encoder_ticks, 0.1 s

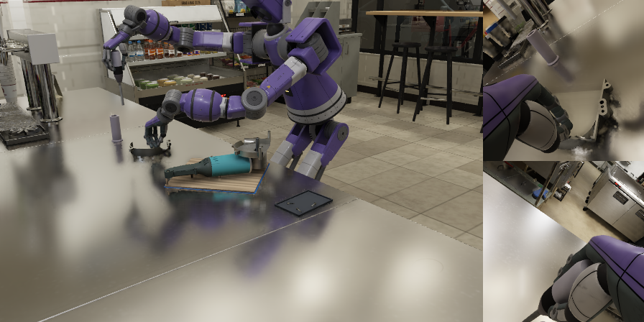R joints 121 48 -64 74 68 -81 22, 660 -308 321, 0 0 -100, 100 0 0, 25, tips 15 25 125, 24 63 126, 7 66 126, -10 43 55. L joints 84 3 -49 58 63 -64 -38, 601 -94 39, 2 -7 -100, -31 95 -7, 0, tips 16 -51 119, 21 -57 125, 4 -51 123, -12 -57 121. Torso joints 380. Base. Camera 1235 1475 572, -51 -79 -34, -83 55 -2
3420,2589,1319,2885,2821,1126,2300,25,15,25,125,24,63,126,7,66,126,-10,43,55,3003,2078,1495,2709,2760,1325,1615,0,16,-51,119,21,-57,125,4,-51,123,-12,-57,121,380,0,0,2048

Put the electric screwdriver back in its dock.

3421,2591,1320,2886,2821,1125,2300,10,19,57,114,21,47,121,6,47,116,-10,43,55,3002,2078,1494,2710,2759,1325,1617,1,18,-62,114,20,-43,119,4,-48,122,-12,-56,120,380,0,0,2070
